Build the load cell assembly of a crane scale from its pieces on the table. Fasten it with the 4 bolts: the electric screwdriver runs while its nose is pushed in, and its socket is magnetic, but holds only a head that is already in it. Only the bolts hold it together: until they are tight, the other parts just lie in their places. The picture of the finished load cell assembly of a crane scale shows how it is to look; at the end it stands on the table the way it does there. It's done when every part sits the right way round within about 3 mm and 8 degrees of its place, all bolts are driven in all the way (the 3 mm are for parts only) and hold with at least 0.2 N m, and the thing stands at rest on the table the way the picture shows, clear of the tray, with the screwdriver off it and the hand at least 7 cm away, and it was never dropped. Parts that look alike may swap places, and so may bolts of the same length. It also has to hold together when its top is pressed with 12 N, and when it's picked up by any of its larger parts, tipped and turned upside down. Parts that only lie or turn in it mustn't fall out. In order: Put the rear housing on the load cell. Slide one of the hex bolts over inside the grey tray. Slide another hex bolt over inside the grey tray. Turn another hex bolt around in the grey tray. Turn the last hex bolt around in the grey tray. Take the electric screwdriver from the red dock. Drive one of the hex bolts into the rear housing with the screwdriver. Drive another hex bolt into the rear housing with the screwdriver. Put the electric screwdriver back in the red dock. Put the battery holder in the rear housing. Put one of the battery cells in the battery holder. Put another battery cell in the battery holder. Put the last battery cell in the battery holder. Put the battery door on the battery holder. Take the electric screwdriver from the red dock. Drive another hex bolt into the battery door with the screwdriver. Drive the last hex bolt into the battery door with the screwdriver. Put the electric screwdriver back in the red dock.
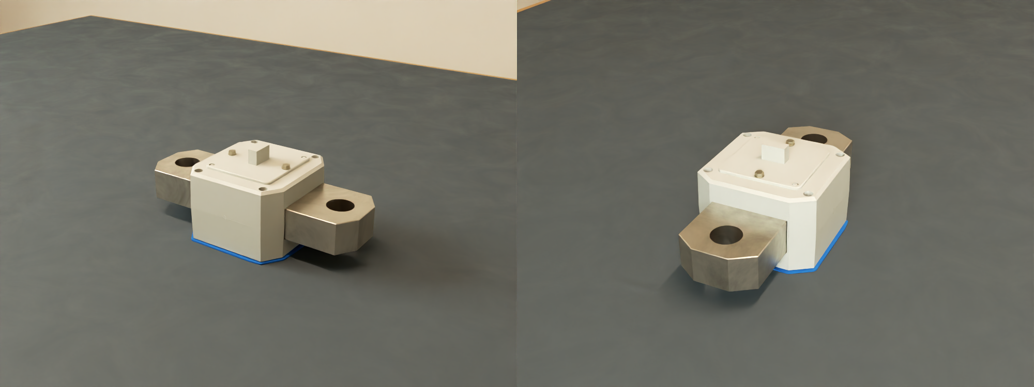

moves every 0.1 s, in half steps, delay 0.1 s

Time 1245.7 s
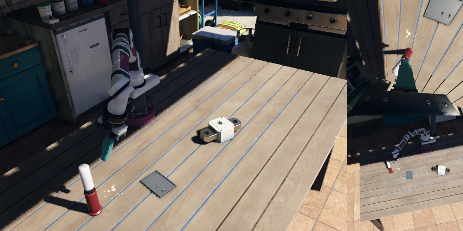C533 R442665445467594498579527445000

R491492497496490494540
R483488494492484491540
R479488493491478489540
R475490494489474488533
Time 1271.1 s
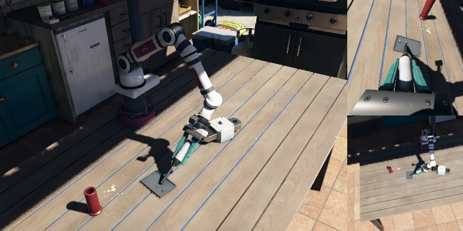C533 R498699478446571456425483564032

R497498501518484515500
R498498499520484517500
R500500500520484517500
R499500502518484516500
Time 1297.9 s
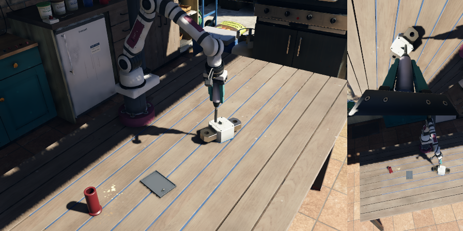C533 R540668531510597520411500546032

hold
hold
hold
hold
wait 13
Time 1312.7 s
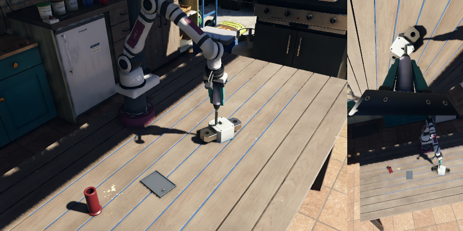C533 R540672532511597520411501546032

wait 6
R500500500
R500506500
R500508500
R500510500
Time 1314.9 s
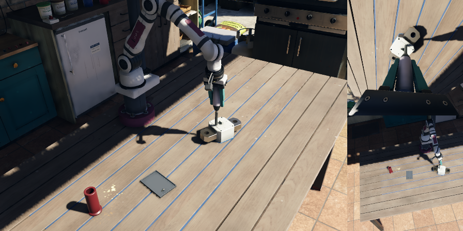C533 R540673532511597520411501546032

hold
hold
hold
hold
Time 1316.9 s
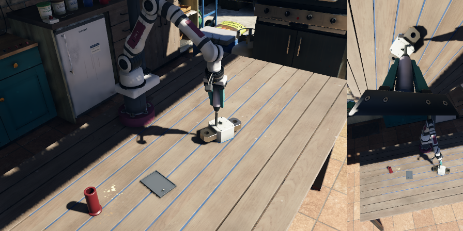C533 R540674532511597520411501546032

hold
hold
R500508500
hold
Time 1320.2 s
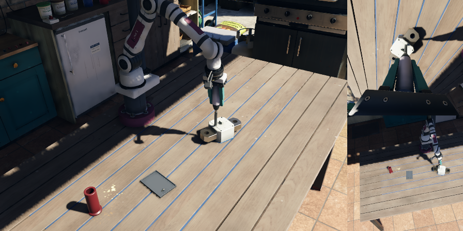C533 R539670529509598516412501547032

R472506444478510516500
R466520436475512519500
R463524435474512521500
R459524434472512520500
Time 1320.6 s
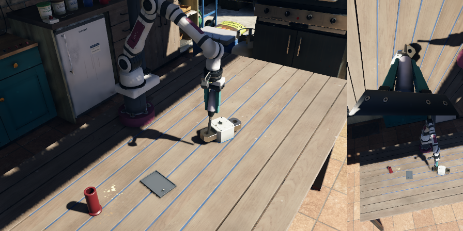C533 R532674516497600499416498554032

R457526431472512520500
R457526431472512520500
R459524434472512520500
R460524436472512520500
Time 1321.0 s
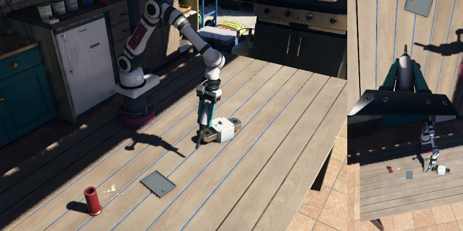C533 R522680502482596480422498562032

R458524436472512520500
R459526434472512520500
R459528434472512520500
R460530436472512520500
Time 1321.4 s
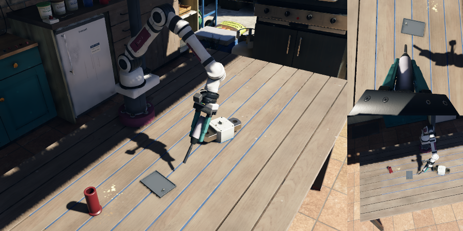C533 R513686488465587465428499569032

R463534439472510520500
R466538444475510517500
R468538451479508514500
R476536465486504510500
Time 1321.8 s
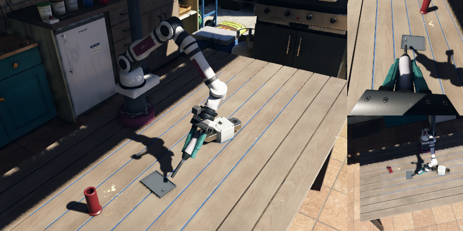C533 R506694475452574454433503575032

R486532479
R493524489498500499500
R497514497
R500506500
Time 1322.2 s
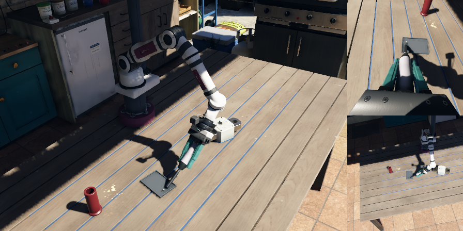C533 R504699472450572452434504575032

hold
hold
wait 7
R499502502
R499504502
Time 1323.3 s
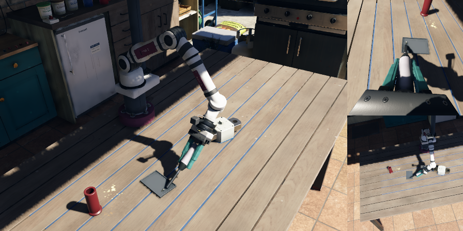C533 R504700472450571451434504575032

hold
hold
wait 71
R497500501
R497496501
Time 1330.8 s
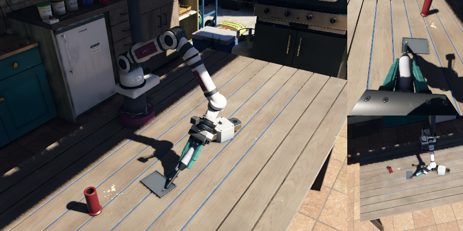C533 R504700473450571451433504574032

R496494499
R496494494
R496494494
R497496497
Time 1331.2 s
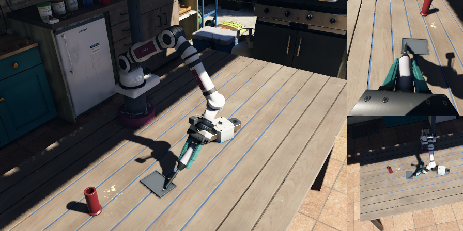C533 R503699472450573452434504575032

hold
hold
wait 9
R497498497
R496498494
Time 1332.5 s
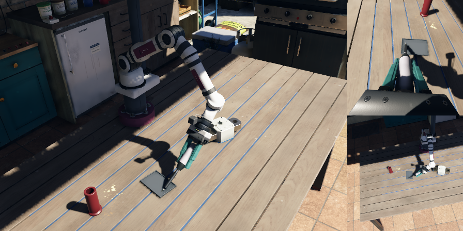C533 R502699472450572452434504575032

R495498496
R495500496
hold
R499502497
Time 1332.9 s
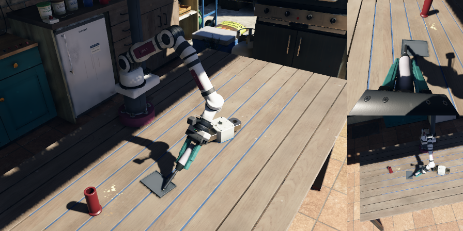C533 R501699471450573452434504575032

R498502499
R498502499
R500502500
R499502497
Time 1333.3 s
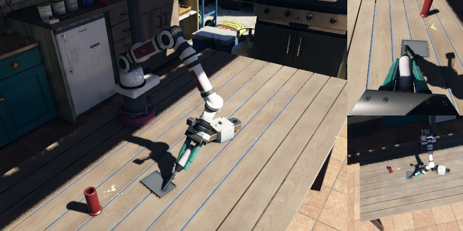C533 R501699470450572452434504575032

R497502497
R494500494
R492500491
R492502491
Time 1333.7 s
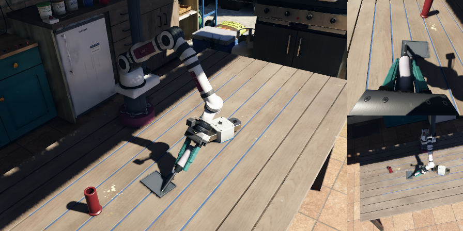C533 R500699469450572452434504575032

R492502493
R492502493
R493502496
R495502496
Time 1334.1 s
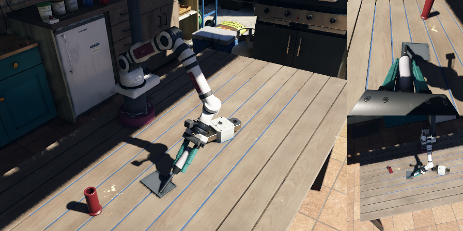C533 R498700467450572452434504575032

hold
R497502497
R496502499
R496500499
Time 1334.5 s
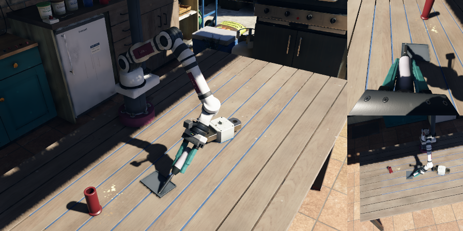C533 R498700467450572452434504575032

R497500497
R497500497
R497498497
hold
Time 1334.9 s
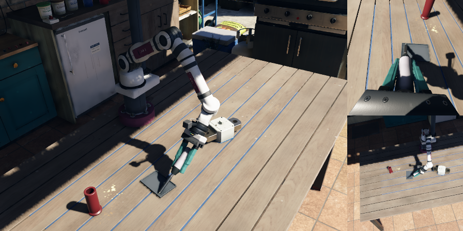C533 R498699467451573452433504575032

R497498497
R499498497
R498498499
R498498499
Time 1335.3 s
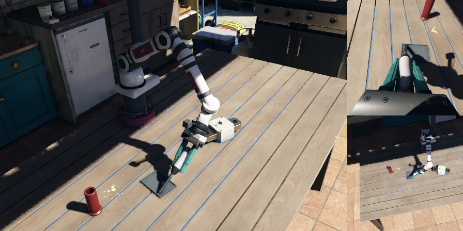C533 R498699467450572452434504575032

hold
R500498500
R505498504
R508498507
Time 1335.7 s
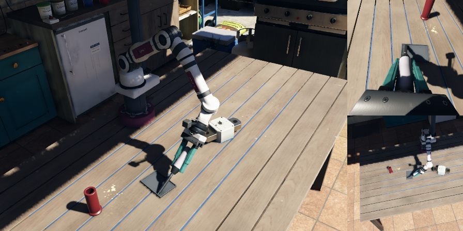C533 R497699467450573452434504575032

R510496509
R511496512
R511498510
R510498509
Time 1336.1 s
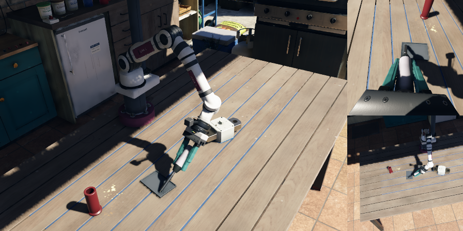C533 R500698469450572452434504575032

hold
hold
hold
hold
hold
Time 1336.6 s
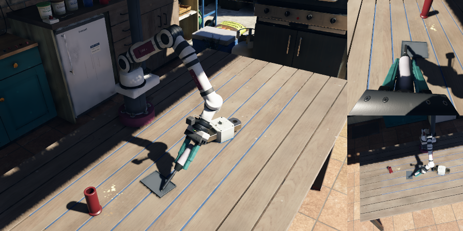C533 R501698470450573452434504575032

hold
hold
hold
hold
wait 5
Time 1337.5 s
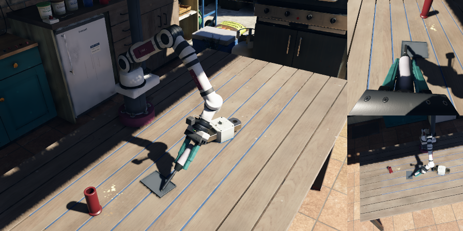C533 R501698470450573452434504575032

hold
hold
hold
hold
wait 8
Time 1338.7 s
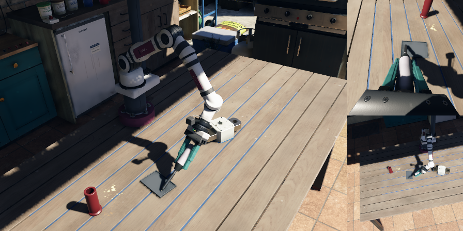C533 R501698470450572452434504575032

hold
hold
hold
hold
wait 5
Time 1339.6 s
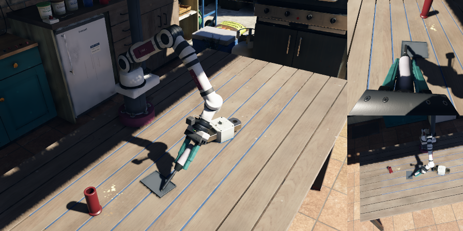C533 R501698470450573452434504575032

hold
hold
hold
hold
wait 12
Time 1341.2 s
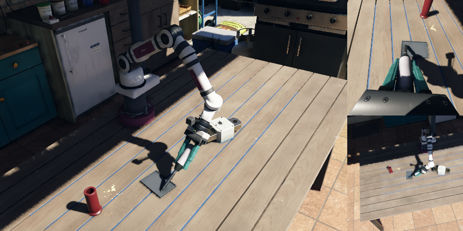C533 R501698470450573452434504575032

hold
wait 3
R501492503
R503478503
R513464517502504494500
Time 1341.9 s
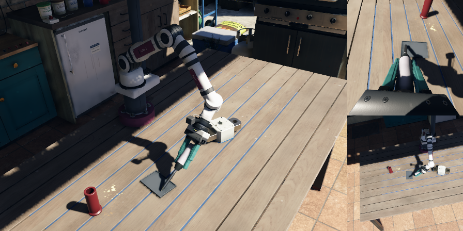C533 R501696470450573452434504575032

R528452537507510485500
R542450552509514478500
R550454559512516477500
R553458564513518475500
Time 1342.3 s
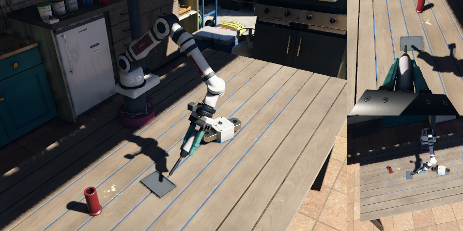C533 R509686481458582461442508581032

R552458566513518473500
R549460567513518475500
R549462567513518475500
R551464568511518472500
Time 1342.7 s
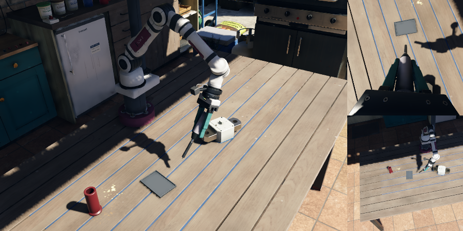C533 R520677495470592474455511589032

R551466568511518472500
R551468568513516473500
R553472568513516473500
R555474569513518473500
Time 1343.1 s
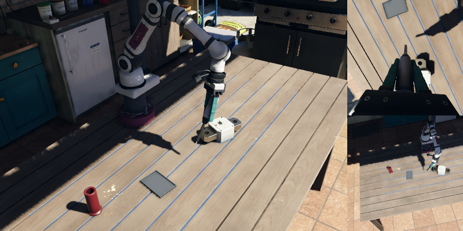C533 R531671510487598484469511594032

R555474569513518473500
R555476569513518473500
R554478566513516473500
R553480562513516475500
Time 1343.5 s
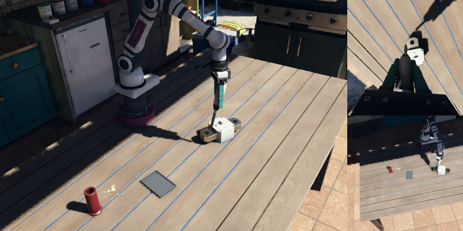C533 R543666525506600494483507598032

R553482562513516475500
R546494553510514476500
R532514538508510484500
R518522523505506491500
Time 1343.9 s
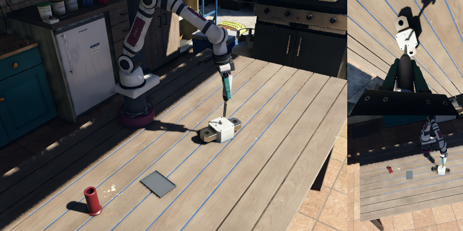C533 R552665536521598500494502600032

R505520510
R501514503
R500506500
R500500500501500498500
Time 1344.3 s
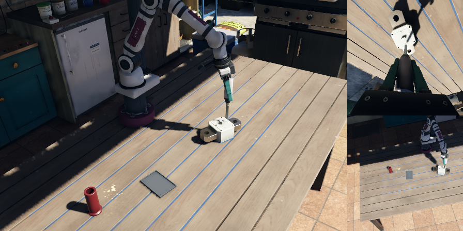C533 R553669537522597500495501600032

hold
hold
hold
hold
hold
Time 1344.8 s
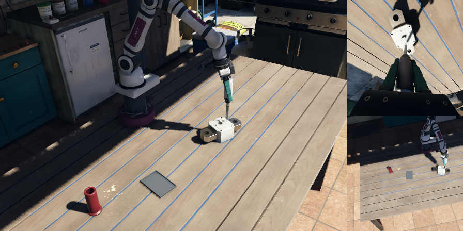C533 R553669537523597501495501600032

hold
hold
hold
hold
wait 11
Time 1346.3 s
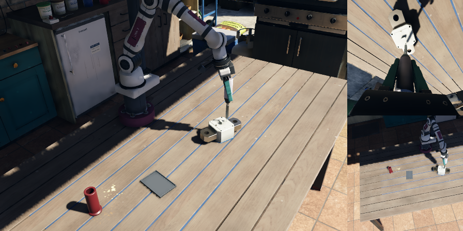C533 R553669537523597501495501600032

hold
hold
hold
hold
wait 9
